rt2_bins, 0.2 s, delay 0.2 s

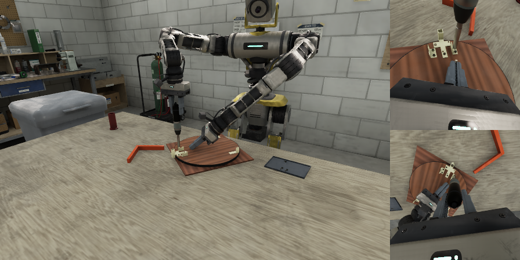R 522 -196 201, -4 -1 -100, 2 -100 1, 31. L 489 -149 34, 34 -68 -65, -90 -44 0, 2. Base. Camera 1280 328 481, -80 -47 -37, -49 87 -4

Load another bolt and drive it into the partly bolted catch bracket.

0 127 127 129 128 128 128 255 128 128 128 128 128 128 255 128 128 128
